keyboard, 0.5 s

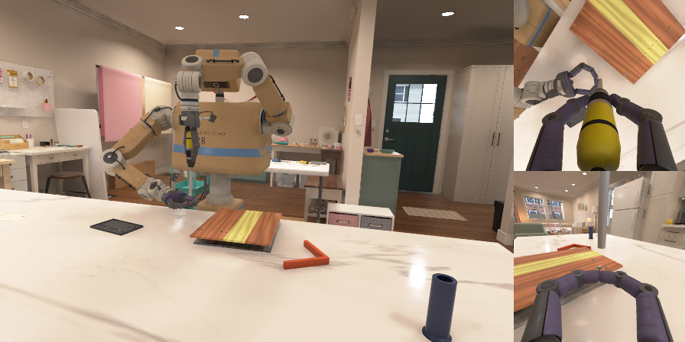R -215 289 1015, 67 4 -74, -74 1 -67, 0, tips 0 -7 129, 0 6 129. L -211 119 1009, 2 100 4, 51 3 -86, 25, tips 0 22 146, 0 -20 146. Base. Camera 378, 1 16 99, 100 -4 0

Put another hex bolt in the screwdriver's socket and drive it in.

R> d11 r10 k1 e9 l1 L> x15
